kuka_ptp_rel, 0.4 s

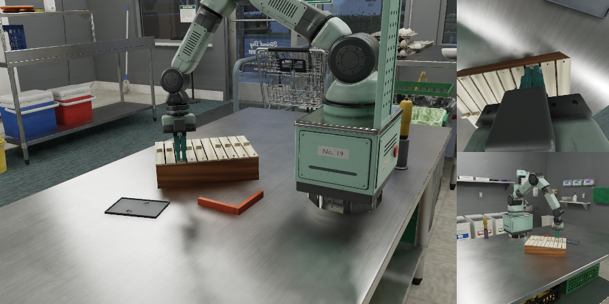R joints -4 53 16 99 -7 34 -111, 460 127 92, -11 12 -99, 75 66 0, 6. Camera -332 1118 513, 51 -80 -31, -85 -53 -3

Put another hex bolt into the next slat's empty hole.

PTP_REL {A1 -0.21, A2 -0.31, A3 -0.13, A4 0.01, A5 -0.15, A6 0.32, A7 0.06}
GRIP(21.2)
